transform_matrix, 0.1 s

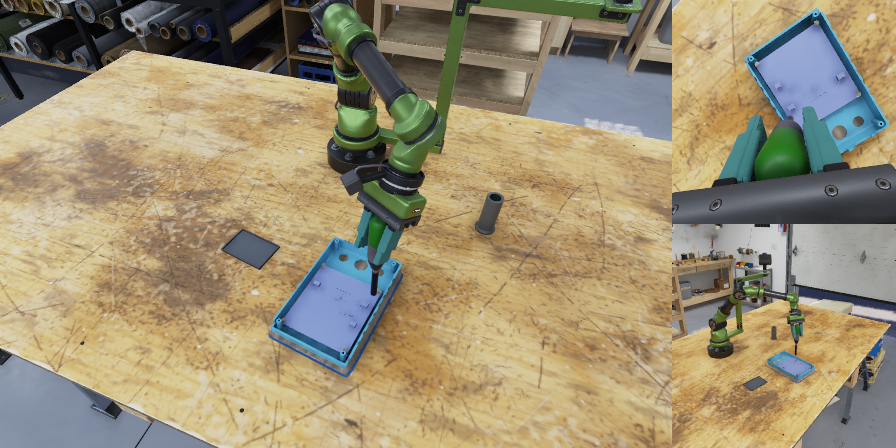R 487 193 962, 30 -17 -94, -50 -86 0, 37. Camera 924 304 1481, -65 -26 -72, -36 93 -2
matrix: 0.813 -0.502 0.296 0.487 -0.472 -0.865 -0.173 0.193 0.342 0.001 -0.940 0.962; gripper: 0.037

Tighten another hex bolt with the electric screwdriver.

matrix: 0.811 -0.503 0.300 0.531 -0.472 -0.864 -0.174 0.189 0.346 -0.001 -0.938 0.962; gripper: 0.027
